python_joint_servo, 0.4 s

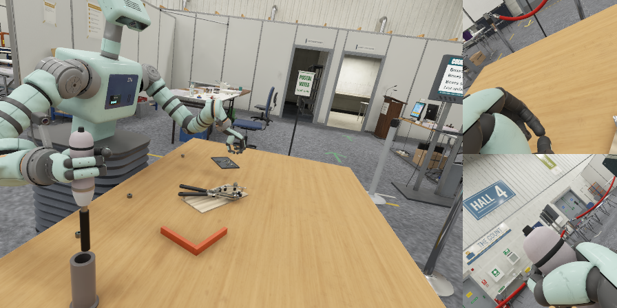R joints -4 52 33 95 118 -16 35, 496 -586 285, 84 53 11, 52 -85 10, 0, tips 30 55 85, 16 29 61, 4 28 60. L joints 55 16 -31 96 51 -128 123, 584 62 127, 12 -20 -97, -86 -51 0, 0, tips 15 -32 90, 15 -47 91, 6 -37 62. Torso joints 205. Base. Camera 739 -945 449, -16 94 -30, 97 21 14
right.servo_j([-0.073, 0.912, 0.584, 1.656, 2.064, -0.282, 0.618])
right.gripper.move(0.000)
right.move_thumb(0.030, 0.055, 0.085)
right.move_index(0.016, 0.029, 0.061)
right.move_middle(0.004, 0.028, 0.060)
left.servo_j([0.968, 0.275, -0.537, 1.680, 0.893, -2.232, 2.139])
left.gripper.move(0.000)
left.move_thumb(0.015, -0.032, 0.090)
left.move_index(0.015, -0.047, 0.091)
left.move_middle(0.006, -0.037, 0.062)
torso.move(0.205)
base.move(0.000, 0.000, 0.000)

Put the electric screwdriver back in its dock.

right.servo_j([-0.080, 0.905, 0.579, 1.647, 2.045, -0.260, 0.611])
right.move_thumb(0.029, 0.063, 0.079)
right.move_index(0.018, 0.039, 0.043)
right.move_middle(0.005, 0.038, 0.047)
left.servo_j([0.967, 0.275, -0.536, 1.681, 0.893, -2.233, 2.140])
left.move_thumb(0.015, -0.031, 0.091)
left.move_index(0.016, -0.047, 0.091)
